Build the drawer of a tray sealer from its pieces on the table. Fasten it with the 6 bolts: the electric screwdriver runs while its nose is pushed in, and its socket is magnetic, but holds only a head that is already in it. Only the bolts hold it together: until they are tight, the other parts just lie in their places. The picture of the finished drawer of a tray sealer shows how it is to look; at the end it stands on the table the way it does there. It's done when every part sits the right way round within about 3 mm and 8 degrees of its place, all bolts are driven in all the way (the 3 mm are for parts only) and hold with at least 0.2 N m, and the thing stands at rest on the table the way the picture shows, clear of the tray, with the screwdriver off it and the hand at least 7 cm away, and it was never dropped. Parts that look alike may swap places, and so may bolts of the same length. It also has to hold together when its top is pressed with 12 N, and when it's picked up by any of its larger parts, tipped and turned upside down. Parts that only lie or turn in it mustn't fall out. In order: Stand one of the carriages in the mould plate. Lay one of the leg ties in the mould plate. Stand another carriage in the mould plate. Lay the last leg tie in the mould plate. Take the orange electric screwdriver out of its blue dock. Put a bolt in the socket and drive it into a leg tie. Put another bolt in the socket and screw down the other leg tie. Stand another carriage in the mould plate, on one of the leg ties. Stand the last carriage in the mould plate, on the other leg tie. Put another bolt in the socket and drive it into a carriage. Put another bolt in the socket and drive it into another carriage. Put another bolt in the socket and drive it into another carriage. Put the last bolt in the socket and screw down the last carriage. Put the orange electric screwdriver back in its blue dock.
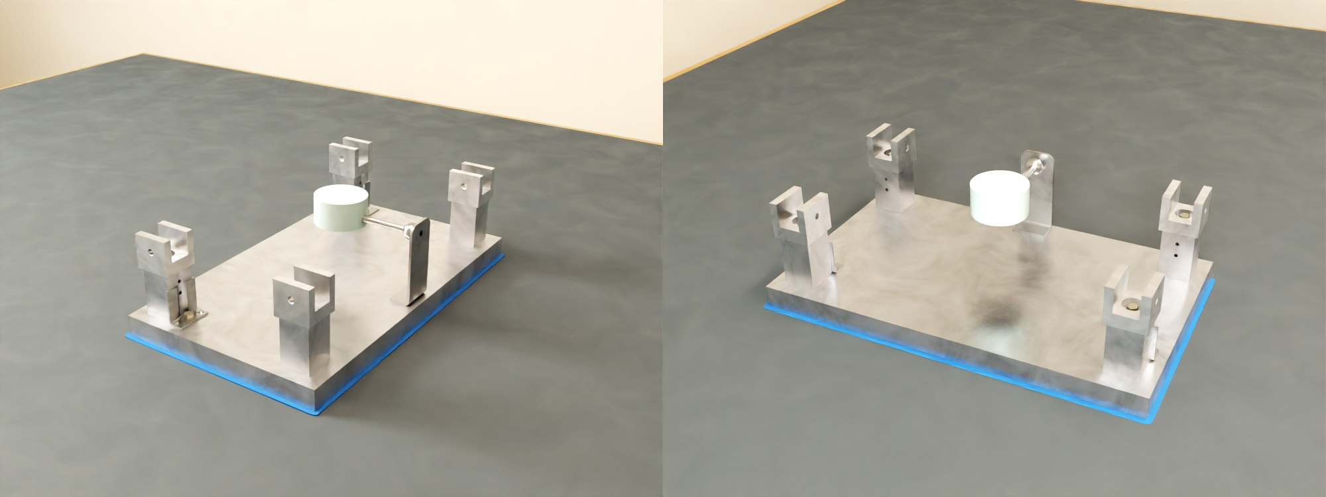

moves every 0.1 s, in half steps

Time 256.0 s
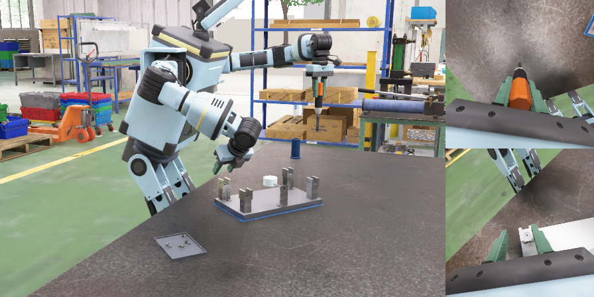C513 R498613643465571561587500550045e450542624 L598567762500600499414500449030e568530832

B495486500
B494483500
B493481500
B492479500
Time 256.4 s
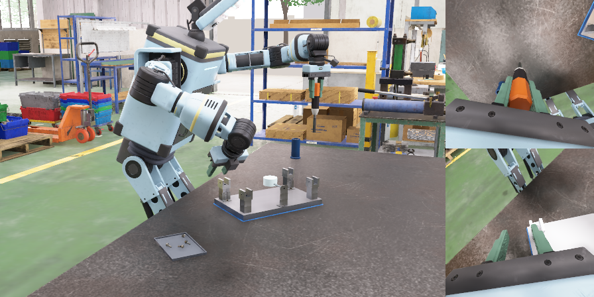C513 R493613636465571561587500550045e445542618 L593567755500600499414500449030e563530826

B492477500
B492475500
B491472500
B490470500
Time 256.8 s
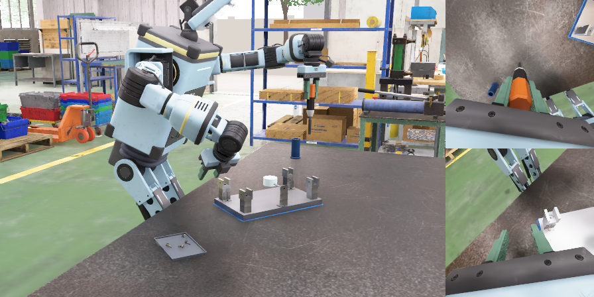C513 R486613626465571561587500550045e439542609 L587567745500600499414500449030e557530816

B489469500
B488468500
B488467500
B488465500
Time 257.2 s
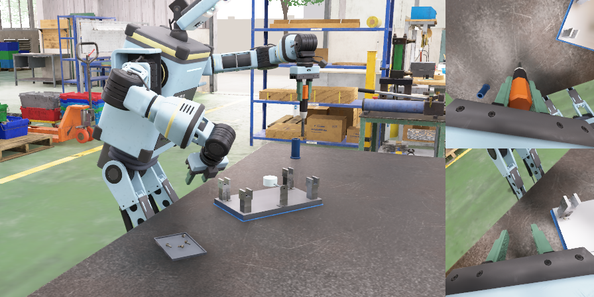C513 R477613614465571561587500550045e430542596 L577567733500600499414500449030e548530804

B488464499
B487463499
B487462500
B487461500
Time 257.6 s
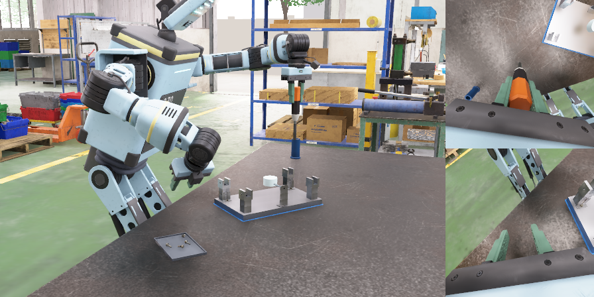C513 R467613599465571561587500549045e420542582 L567567718500600499414500449030e538530789

B486461500
B486461500
B486461500
B487461500
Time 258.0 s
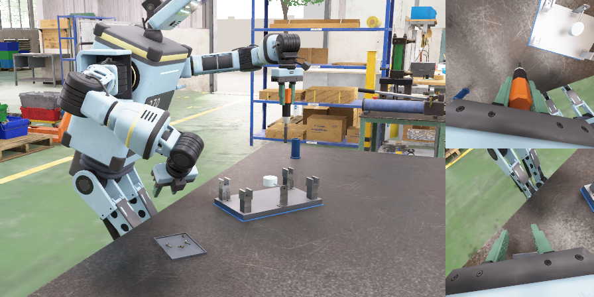C513 R456613584465571561587500549045e409542567 L557567703500600499414500449030e527530774

B487461500
B487461500
B487462500
B487463500
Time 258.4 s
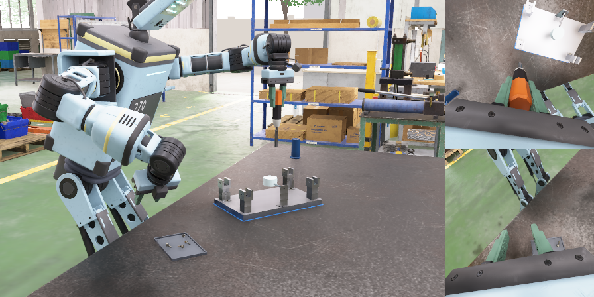C513 R446613569465571561587500549045e399542552 L547567688500600499414500449030e517530759

B487464500
R500500500 B487465500
B488466500
B489468500
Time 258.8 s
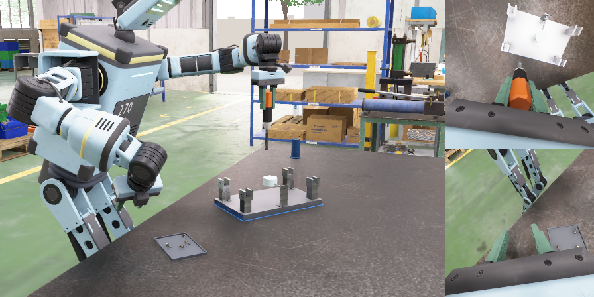C513 R437613556465571561587500549045e389542538 L537567675500600499414500449030e507530745

B490469500
B490471499
B490472499
B491474500
